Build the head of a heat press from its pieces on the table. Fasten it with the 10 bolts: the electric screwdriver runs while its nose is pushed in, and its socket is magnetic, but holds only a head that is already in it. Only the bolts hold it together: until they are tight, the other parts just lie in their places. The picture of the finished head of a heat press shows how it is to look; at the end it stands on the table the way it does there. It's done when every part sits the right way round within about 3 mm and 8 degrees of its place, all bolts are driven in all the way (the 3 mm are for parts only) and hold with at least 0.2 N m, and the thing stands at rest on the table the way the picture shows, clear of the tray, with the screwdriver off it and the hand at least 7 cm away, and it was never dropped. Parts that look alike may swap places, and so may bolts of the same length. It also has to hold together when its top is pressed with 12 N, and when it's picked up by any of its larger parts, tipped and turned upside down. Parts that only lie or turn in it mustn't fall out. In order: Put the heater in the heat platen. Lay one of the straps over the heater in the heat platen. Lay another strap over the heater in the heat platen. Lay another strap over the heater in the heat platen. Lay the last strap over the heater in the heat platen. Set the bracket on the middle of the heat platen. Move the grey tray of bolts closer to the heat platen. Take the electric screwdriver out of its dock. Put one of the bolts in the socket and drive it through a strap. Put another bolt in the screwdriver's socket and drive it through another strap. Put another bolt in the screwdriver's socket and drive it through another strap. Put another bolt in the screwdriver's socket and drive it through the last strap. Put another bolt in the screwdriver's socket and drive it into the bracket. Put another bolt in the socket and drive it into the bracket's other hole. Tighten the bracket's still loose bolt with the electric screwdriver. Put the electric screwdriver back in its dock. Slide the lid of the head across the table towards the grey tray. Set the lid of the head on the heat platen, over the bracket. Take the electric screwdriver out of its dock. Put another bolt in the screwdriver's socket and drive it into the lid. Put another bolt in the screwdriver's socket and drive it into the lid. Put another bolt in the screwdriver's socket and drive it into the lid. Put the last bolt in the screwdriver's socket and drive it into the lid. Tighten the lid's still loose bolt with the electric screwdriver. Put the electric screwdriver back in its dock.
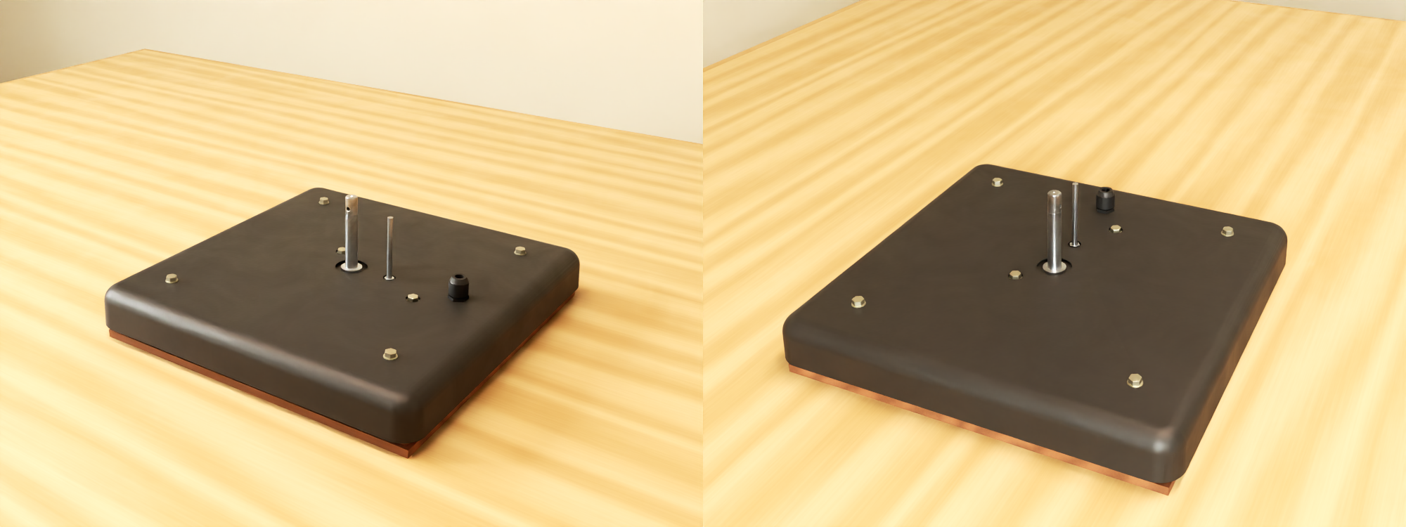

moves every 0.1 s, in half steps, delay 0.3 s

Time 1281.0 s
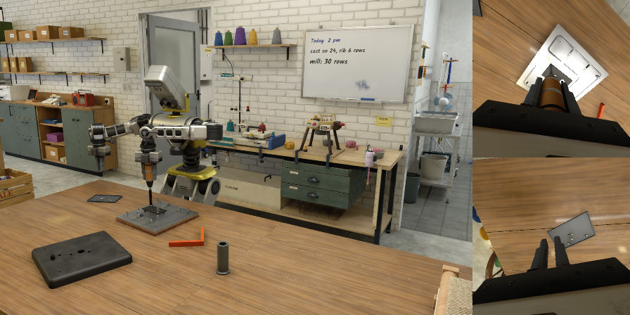C513 R323631725500600499592500461014e298596790 L402622658500600500598500479035e474567657

hold
hold
hold
L500508500
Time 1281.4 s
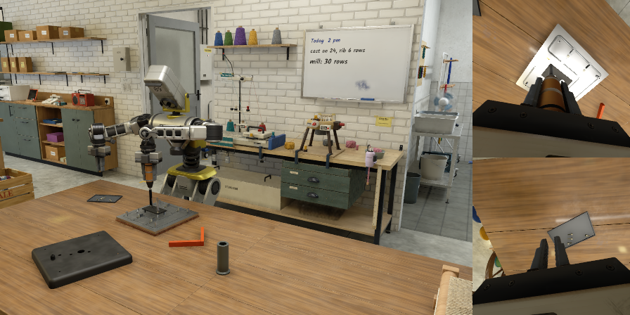C513 R323631725500600499592500461014e298596790 L402623658501600500598499479035e474568657

hold
hold
hold
hold
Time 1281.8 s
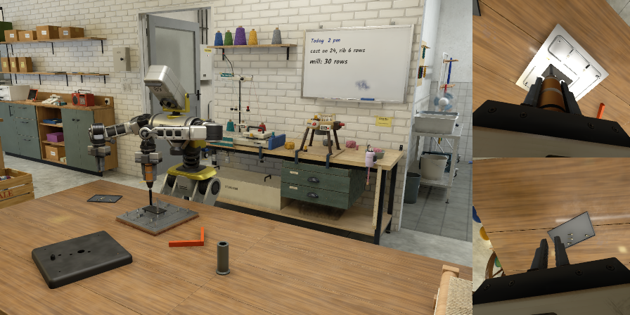C513 R323631725500600499592500461014e298596790 L402623658501600500598499479035e474568657

L500508500
hold
hold
hold
